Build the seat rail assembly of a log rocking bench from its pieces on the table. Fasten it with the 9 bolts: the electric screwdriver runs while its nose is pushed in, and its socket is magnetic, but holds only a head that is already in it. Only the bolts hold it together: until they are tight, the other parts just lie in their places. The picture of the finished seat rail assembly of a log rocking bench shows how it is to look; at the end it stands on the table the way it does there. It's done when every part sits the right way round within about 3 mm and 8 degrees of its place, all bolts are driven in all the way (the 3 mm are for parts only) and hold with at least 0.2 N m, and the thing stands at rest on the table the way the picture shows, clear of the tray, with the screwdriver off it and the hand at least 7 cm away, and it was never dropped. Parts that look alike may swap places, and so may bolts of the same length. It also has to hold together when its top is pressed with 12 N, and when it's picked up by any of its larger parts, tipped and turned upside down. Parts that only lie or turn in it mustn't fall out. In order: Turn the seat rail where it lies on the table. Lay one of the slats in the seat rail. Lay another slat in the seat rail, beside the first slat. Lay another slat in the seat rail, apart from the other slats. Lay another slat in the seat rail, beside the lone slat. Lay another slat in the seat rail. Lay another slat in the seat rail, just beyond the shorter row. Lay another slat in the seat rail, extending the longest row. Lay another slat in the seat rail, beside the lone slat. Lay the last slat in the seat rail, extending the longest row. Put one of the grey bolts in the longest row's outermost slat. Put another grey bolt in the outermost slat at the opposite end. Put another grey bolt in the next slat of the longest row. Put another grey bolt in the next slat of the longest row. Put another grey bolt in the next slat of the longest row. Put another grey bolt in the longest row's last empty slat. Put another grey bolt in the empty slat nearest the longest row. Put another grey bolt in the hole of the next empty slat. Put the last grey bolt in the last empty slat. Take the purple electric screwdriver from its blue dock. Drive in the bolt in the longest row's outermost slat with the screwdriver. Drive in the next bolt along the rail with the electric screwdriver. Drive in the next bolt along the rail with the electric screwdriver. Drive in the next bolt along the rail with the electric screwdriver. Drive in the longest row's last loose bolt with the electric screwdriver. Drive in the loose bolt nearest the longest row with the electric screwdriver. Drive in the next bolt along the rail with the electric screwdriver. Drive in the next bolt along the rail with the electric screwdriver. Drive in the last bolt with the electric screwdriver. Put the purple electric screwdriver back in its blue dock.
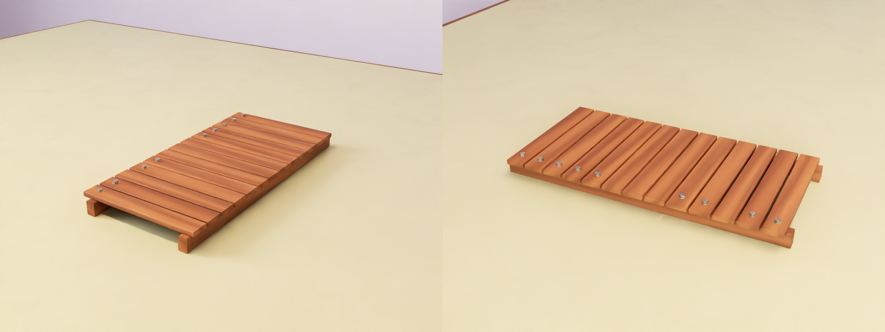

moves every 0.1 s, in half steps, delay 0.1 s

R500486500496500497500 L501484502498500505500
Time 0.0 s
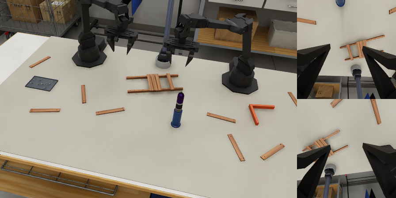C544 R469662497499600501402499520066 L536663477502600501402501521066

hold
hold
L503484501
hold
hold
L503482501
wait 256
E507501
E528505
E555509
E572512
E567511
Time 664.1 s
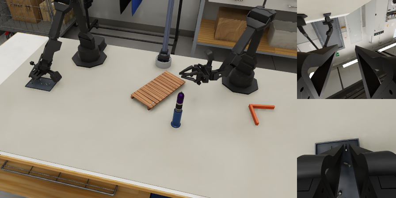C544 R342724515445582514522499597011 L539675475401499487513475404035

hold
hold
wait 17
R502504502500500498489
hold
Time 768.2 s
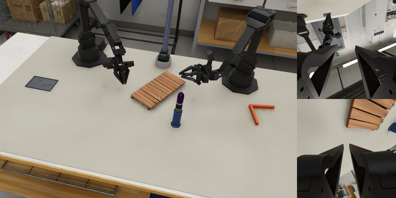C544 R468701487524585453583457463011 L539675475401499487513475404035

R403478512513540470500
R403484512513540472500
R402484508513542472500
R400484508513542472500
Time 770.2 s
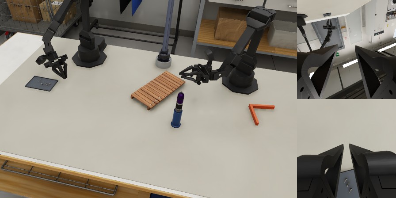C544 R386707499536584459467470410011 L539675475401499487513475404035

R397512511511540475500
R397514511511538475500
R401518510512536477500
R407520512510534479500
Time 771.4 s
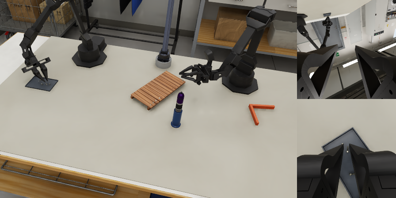C544 R360718504540580456433493426011 L539675475401499487513475404035

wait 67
R494492497498504502500
R492490497496508502500
R492490497496514504500
R492494499496518504500
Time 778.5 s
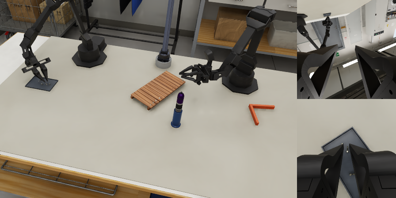C544 R360719505540580455431494428011 L539675475401499487513475404035

R490496499496522504500
R490500499496522504500
R492504499496520502500
R496510500498514500500
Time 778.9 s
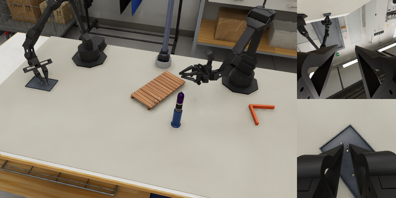C544 R360721505535580451424494435011 L539675475401499487513475404035

R498508500
R496506500
R496506500500504500500
R496506502500504498500
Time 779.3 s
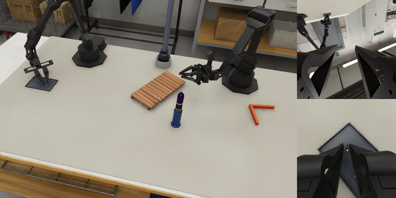C544 R360722505533580450422494438011 L539675475401499487513475404035

hold
R498502502500502498500
hold
hold
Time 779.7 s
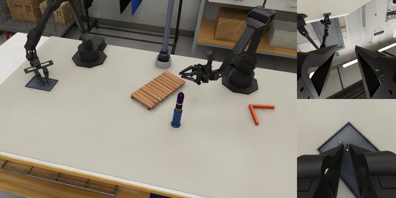C544 R360723505534580450422494438011 L539675475401499487513475404035

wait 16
R498502502502500500489
hold
hold
hold
hold
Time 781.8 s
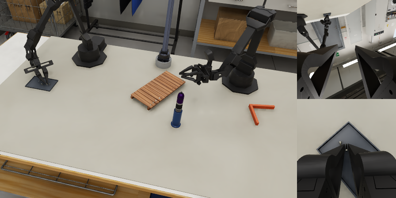C544 R359722505534580450421494439006 L539675475401499487513475404035

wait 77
R498498500500500502500
R496484498498500502500
R496466496496500504500
R499452494495498507500
R509440491493494509500
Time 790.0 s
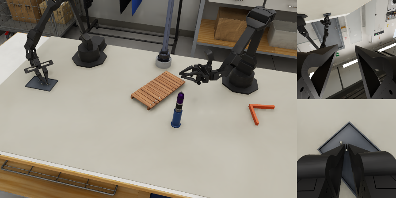C544 R360722505534580450421495438006 L539675475401499487513475404035

R527440489491486513500
R547446489492480517500
R567456485490472521500
R580462480487466526500
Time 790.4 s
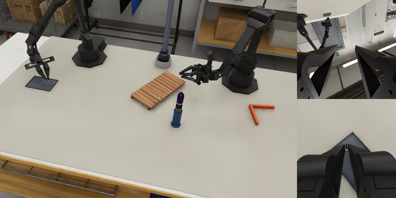C544 R366714504533580450428487432006 L539675475401499487513475404035

R588466477485464530500
R592466476485462530500
R594466478485462530500
R594466480485462530500
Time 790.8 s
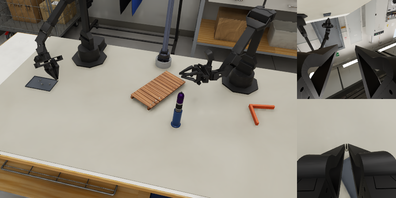C544 R381710501532582452447473420006 L539675475401499487513475404035

R593470482485462528500
R591472483485464528500
R591472483485464528500
R593470482483462528500
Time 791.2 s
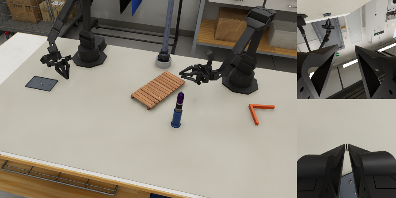C544 R396706498530583453470461413006 L539675475401499487513475404035

R594470480483462528500
R592472480483462528500
R592470478483462528500
R592468478481462528500
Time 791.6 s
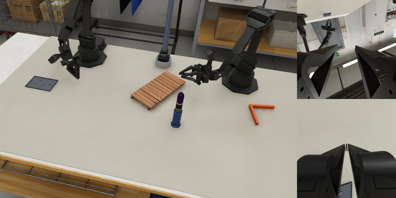C544 R412703496528584453495453412006 L539675475401499487513475404035

R592474480483460526500
R594476480481460526500
R598478480481460526500
R604478477480460524500
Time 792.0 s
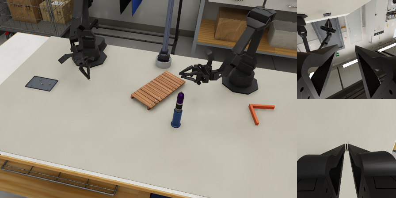C544 R425702495526585454518449416006 L539675475401499487513475404035

R606478477480460524500
R606478479482458524500
R606480479482458524500
R607484481483458526500
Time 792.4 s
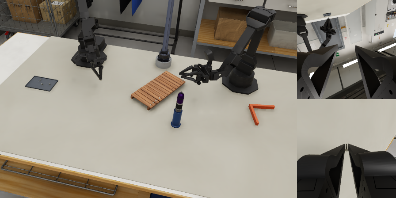C544 R444701492525585453545447428006 L539675475401499487513475404035

R605486481481458526500
R605486483481458526500
R603486481482458524500
R601486482482460524500
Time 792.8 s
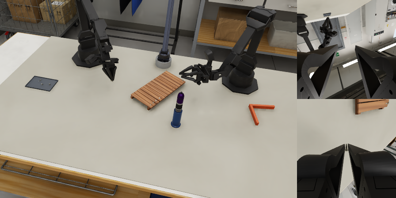C544 R460700491524585452568450446006 L539675475401499487513475404035

R601490482482460524500
R601494481482460524500
R603494483483460526500
R601494483483460526500
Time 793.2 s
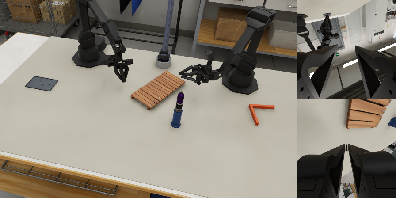C544 R476701489522584451584458466006 L539675475401499487513475404035

R601494483483460526500
R601496481482460524500
R602498479482460524500
R602498477482460524500
